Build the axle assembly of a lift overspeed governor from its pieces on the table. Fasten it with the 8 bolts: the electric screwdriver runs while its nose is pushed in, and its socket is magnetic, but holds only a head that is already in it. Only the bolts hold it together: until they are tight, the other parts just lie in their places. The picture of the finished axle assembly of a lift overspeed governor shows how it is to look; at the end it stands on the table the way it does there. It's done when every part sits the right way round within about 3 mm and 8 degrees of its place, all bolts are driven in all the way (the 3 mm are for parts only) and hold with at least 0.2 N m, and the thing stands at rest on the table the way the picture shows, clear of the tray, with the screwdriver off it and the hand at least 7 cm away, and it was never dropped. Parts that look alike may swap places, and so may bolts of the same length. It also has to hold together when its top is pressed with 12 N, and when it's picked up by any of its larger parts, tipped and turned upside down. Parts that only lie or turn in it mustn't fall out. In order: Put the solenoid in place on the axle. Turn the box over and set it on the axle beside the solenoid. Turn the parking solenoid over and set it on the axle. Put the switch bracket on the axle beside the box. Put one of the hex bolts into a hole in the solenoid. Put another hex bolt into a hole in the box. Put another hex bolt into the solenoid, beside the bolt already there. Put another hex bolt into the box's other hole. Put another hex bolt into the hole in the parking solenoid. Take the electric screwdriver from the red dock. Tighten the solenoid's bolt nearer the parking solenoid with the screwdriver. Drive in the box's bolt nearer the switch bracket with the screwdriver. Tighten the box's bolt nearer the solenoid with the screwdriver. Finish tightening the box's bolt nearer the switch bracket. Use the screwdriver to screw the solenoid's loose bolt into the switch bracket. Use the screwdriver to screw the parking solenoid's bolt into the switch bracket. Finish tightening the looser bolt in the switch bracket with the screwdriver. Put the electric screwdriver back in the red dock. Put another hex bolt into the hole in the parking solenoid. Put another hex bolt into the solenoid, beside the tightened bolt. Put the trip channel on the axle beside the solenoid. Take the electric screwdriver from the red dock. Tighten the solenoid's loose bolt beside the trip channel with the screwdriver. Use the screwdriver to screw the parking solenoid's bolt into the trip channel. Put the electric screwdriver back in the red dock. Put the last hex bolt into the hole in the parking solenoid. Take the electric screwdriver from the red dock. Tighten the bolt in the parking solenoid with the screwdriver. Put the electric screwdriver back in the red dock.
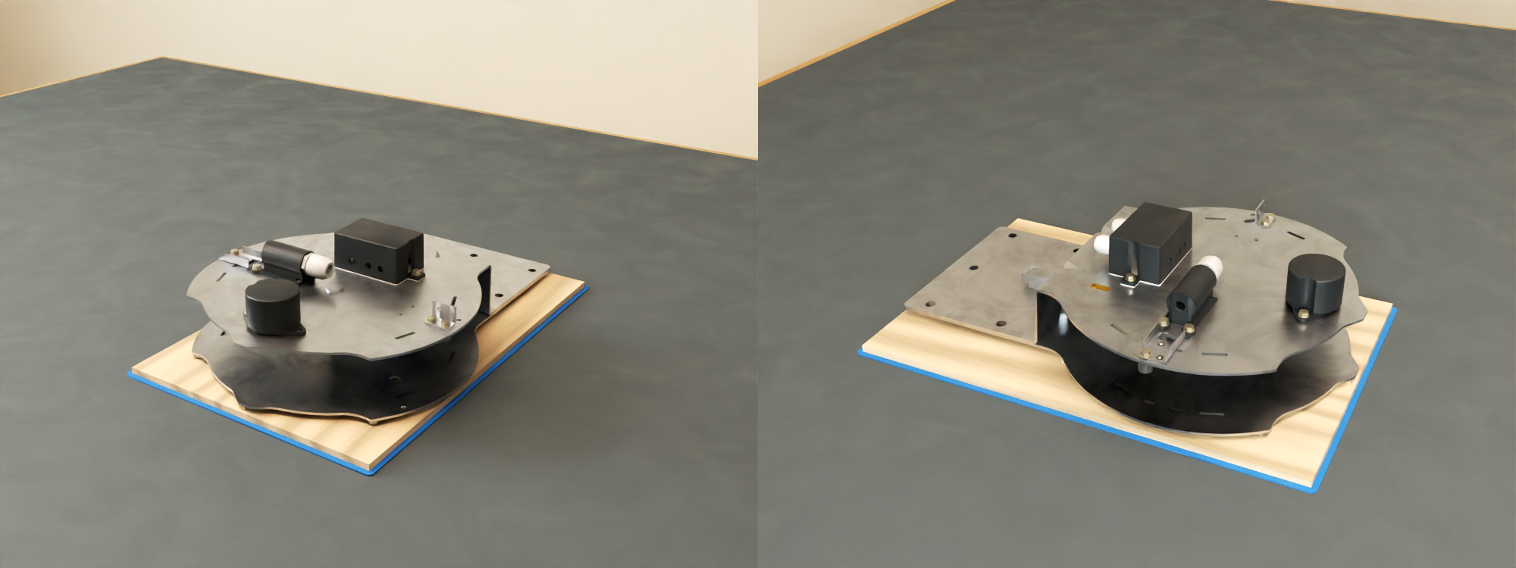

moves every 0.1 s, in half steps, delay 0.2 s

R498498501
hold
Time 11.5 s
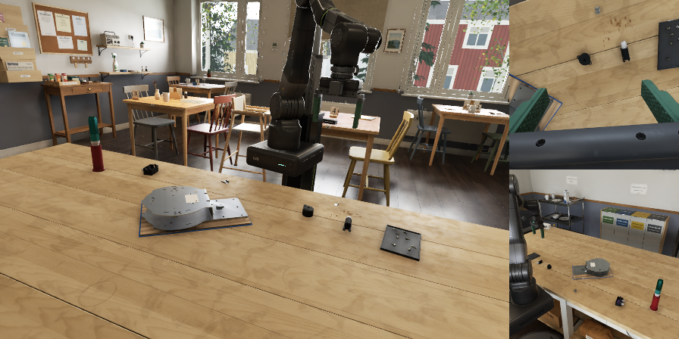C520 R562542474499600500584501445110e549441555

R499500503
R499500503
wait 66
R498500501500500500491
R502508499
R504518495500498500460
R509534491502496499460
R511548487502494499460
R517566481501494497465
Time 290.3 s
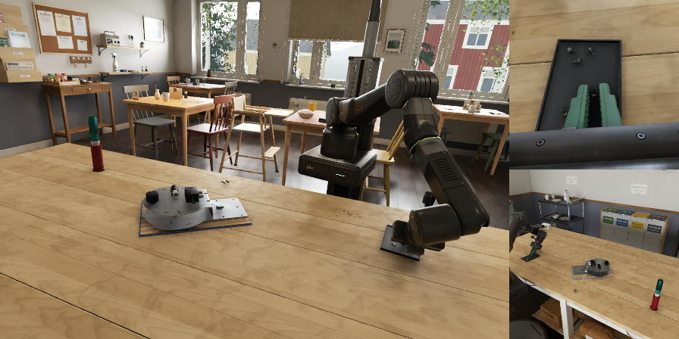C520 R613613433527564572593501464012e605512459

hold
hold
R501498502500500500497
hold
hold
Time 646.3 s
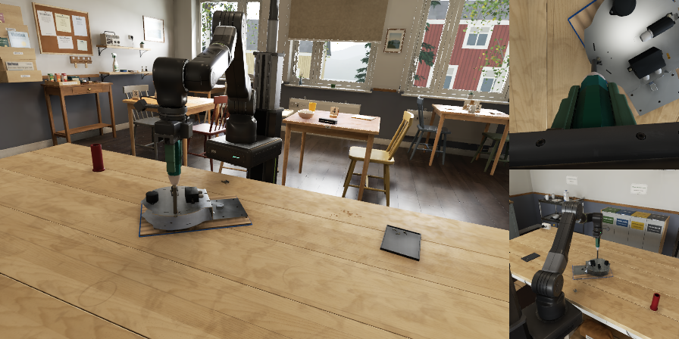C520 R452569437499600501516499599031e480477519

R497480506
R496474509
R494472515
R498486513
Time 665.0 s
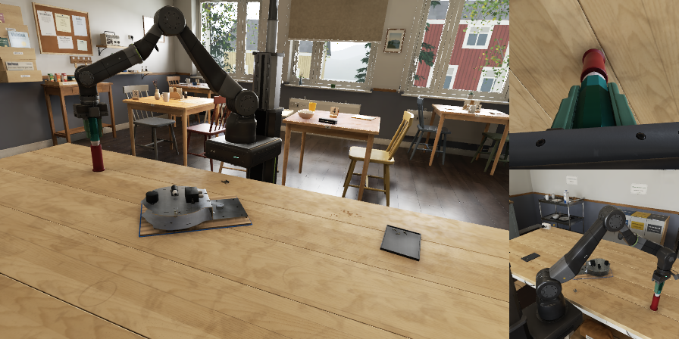C520 R346581549500600501571499570031e420470568

R502500499
hold
R502502499498500501521
hold
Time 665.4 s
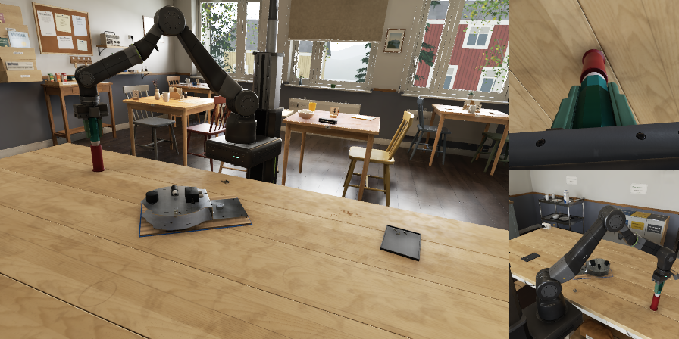C520 R346581549500600501571499570031e420470568

hold
hold
hold
hold
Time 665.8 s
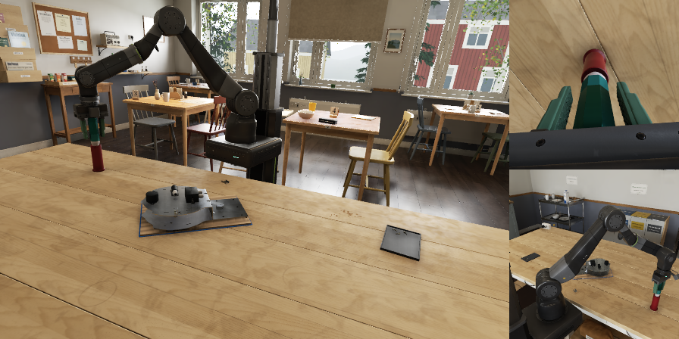C520 R346581549500600501571500570052e420470568

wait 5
R504498500
R503494501
R503482501
R503470501
R503456501500500500500
R503448501
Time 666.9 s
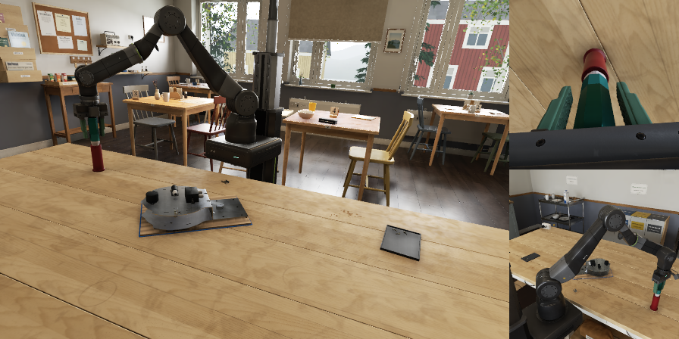C520 R346580549500600501571500570052e421469568

R503440501
R503434501
R503436501
R503444501
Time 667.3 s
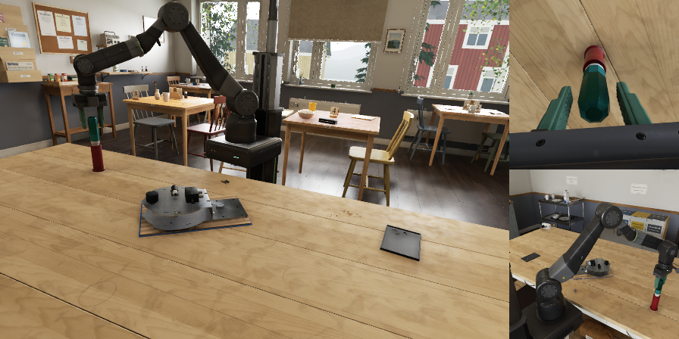C520 R346569549500600500571500570052e425465570

R503458501
R503472501
R503486501
hold
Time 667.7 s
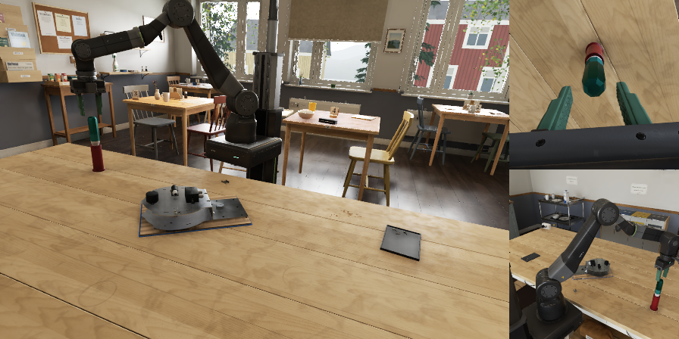C520 R346558549500600500571500570052e428462572

hold
hold
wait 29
R508498498
R516498496501498502500
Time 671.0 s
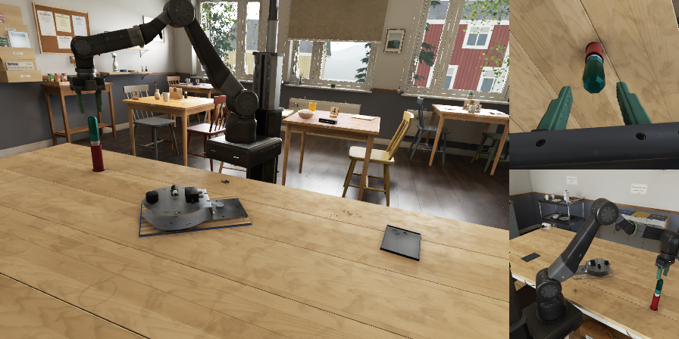C520 R346556549500600501571500570052e429461572

R530498493504496503503
R545500487506492503500
R564502479507490505487
R580504474508486510500
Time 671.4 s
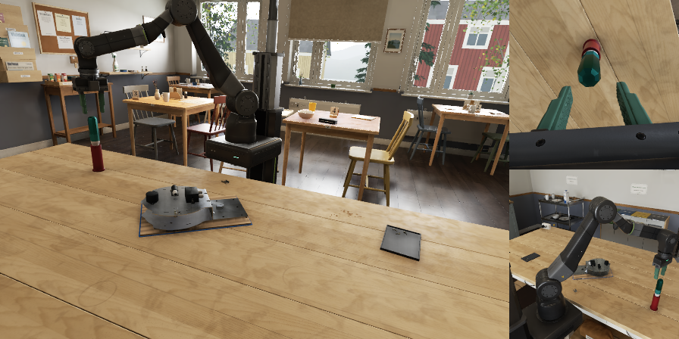C520 R350556548499600502570499572052e431460572

R592504472509482511473
R597506469510482510500
R598508466510482510489
R598508466509480511500
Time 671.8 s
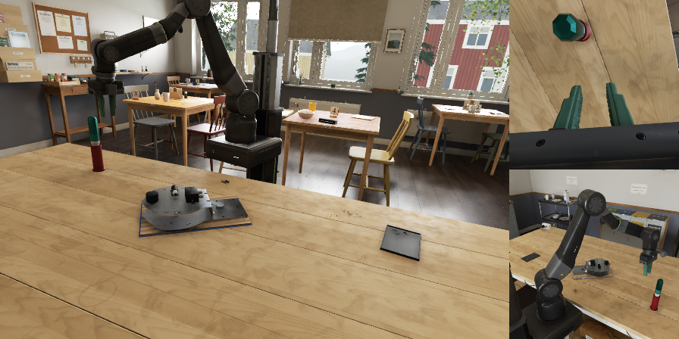C520 R367558542491599508561499579029e443453570

R599506468507480512495
R599506468507480512500
R598508466507480512500
R596512467505480513500
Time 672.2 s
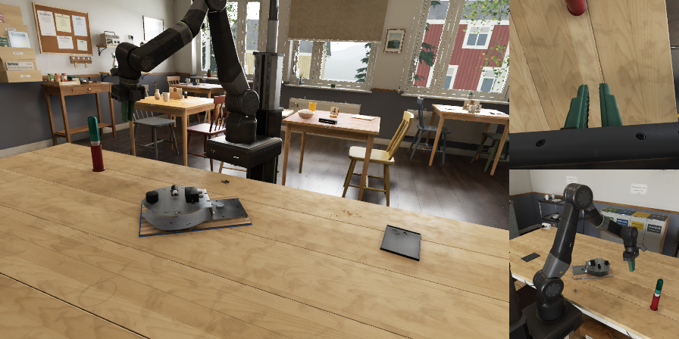C520 R388559534481597512549498587012e458447569

R595512466505478513500
R594512464504478511500
R596512463504478511500
R597512465502478512500
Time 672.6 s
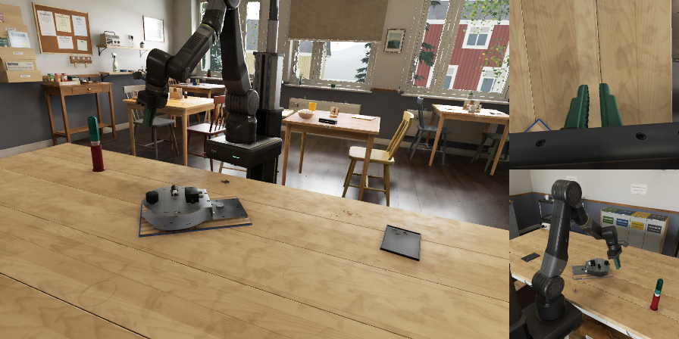C520 R409562526469594513534499594012e470444569

R596510463500478512500
R594512464500476512500
R594514464501476511500
R596516463501476511500
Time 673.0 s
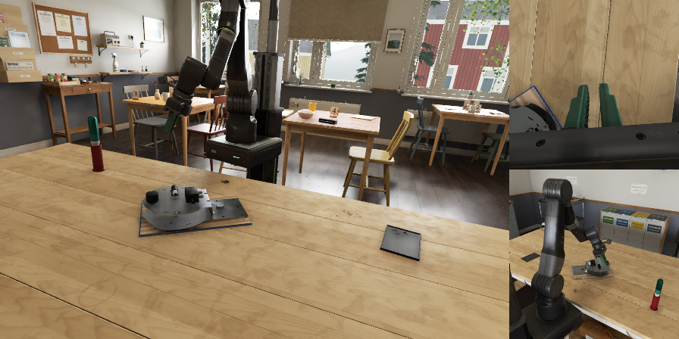C520 R429564518458590508518500598012e480443568

R596516463499476510500
R596516463499476510500
R596516463499474510500
R596518463499474510500
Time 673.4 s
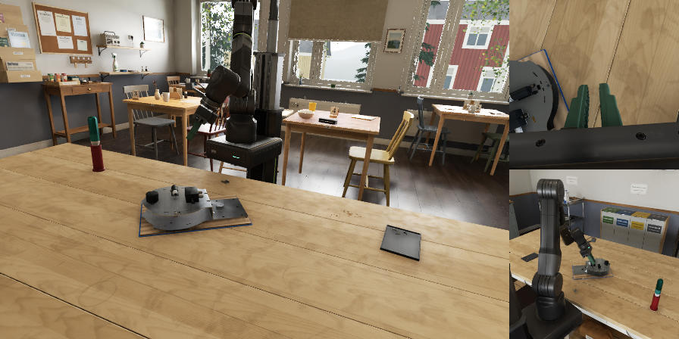C520 R450568510449586500500500600012e490444564

R595518461496474509500
R597518460496474509500
R597518460498474508500
R597518460497474506500
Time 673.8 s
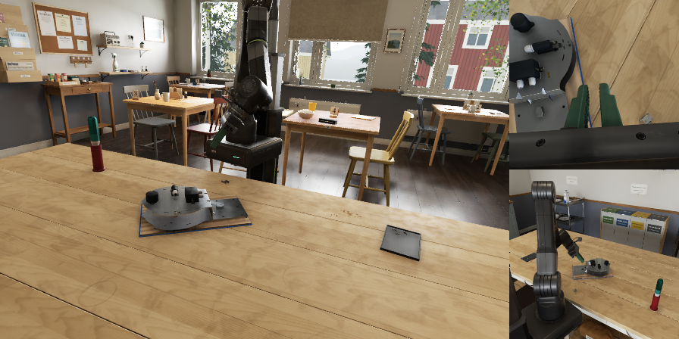C520 R471572502443582488481501598012e500447559

R597518460495472507500
R597516460495472507500
R597518460497472506500
R597518460497472506500
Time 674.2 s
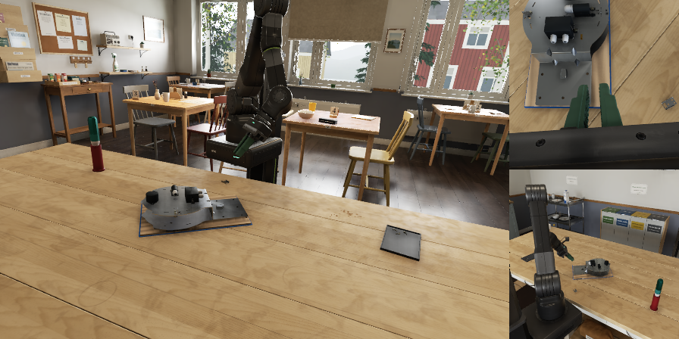C520 R493575493442577474461502592012e513451554

R600518461496472505500
R600518461494470506500
R600518461494470506500
R600520461495470503500
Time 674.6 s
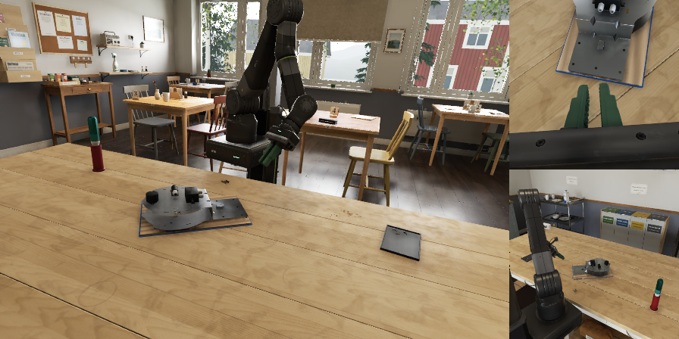C520 R515579484445573460443502582012e525457550

R600520461496470502500
R600520461496470505500
R600520461495470503500
R600522461496468502500
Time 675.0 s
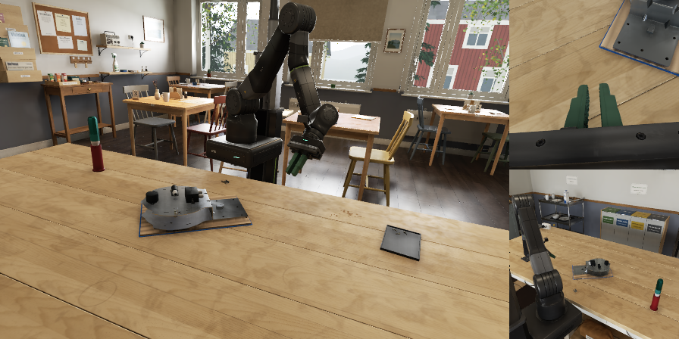C520 R537584476453570446426502567012e536464547

R599522464496468502500
R601522463496468502500
R602522462496468502500
R600522461496468500500
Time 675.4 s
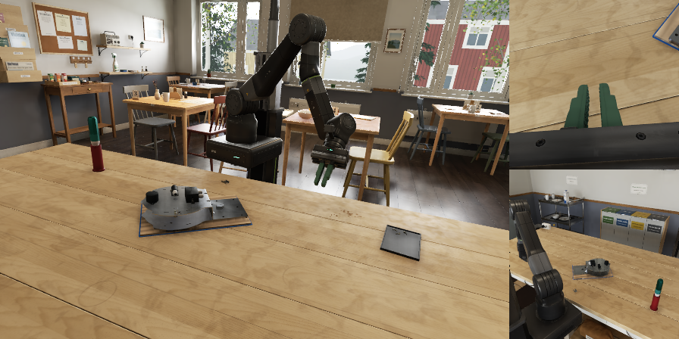C520 R559589468465567435413501549012e546473545

R600524461496468500500
R601524463498468501500
R601524463498468501500
R600524465497468499500
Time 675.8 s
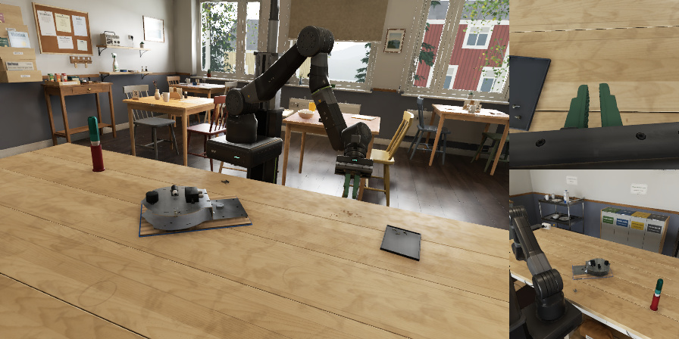C520 R581594459480565427404501527012e554482542

R598526466497468499500
R596528467498468501500
R588530470500470500500
R572532474500474500500
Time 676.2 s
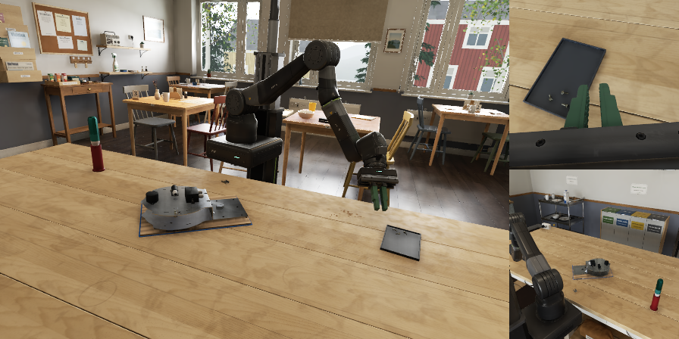C520 R603600452497564423400500504012e560493539

R553532480499480498500
R535528485
R519522489500496500500
R507514496500498500500
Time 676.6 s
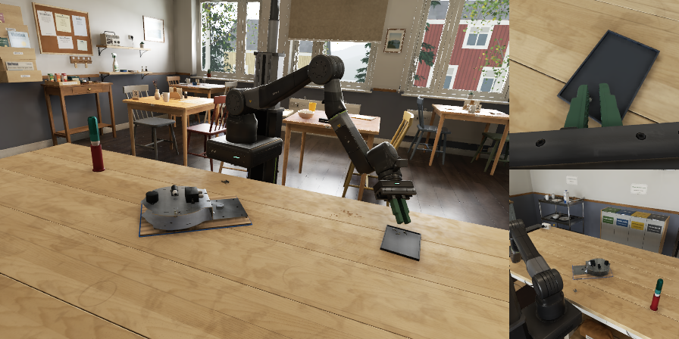C520 R618607447509564424401499488012e564504535

R500508500
hold
hold
hold
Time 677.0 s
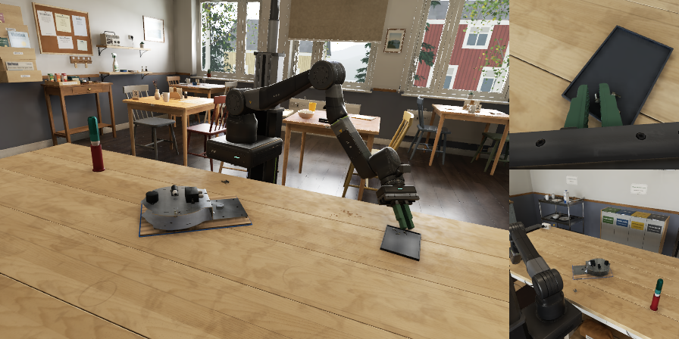C520 R620610446510564424401499487012e566509534

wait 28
R496500502
R496504502
R495506503
R495508503
R495508503
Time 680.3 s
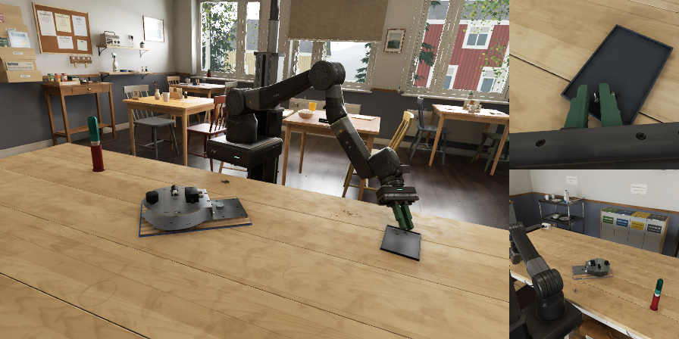C520 R620611446510564424401499486012e566509534

R496506502
R498502501
hold
R498500501501500497497
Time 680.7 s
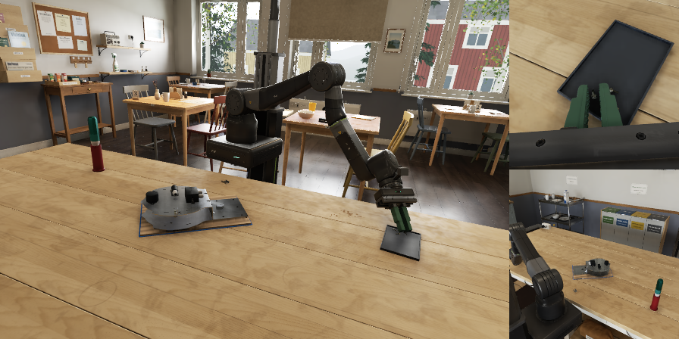C520 R619613446510564424401499487012e566510534

hold
R498498501500500500508
hold
hold
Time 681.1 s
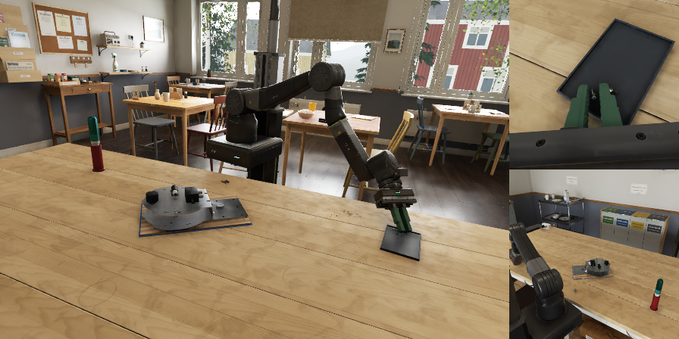C520 R619613446511564424401500487012e565510533

R498498501500500500497
hold
hold
hold
hold
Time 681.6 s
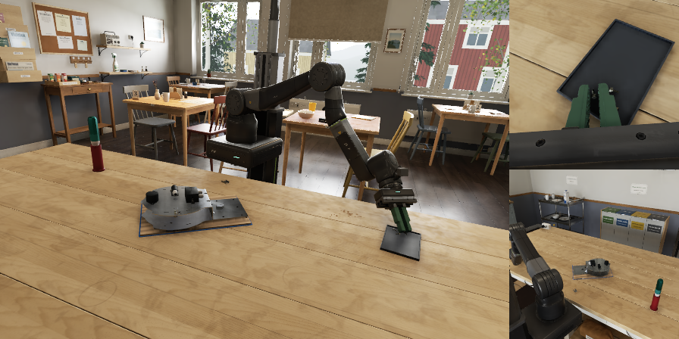C520 R619613446510564424401500487010e566510534

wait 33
R498498501500500500497
R498494501
R498488501
R495480503
R490472503
